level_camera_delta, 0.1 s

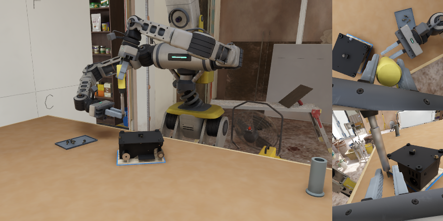R -186 291 1143, 89 16 -42, -43 0 -90, 20. L -184 130 1137, -33 94 -11, -34 0 94, 34. Base. Camera 418, 0 23 97, 100 0 0

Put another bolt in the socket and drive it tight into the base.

R480496508513502499500 L502499497500500501490 B500500500
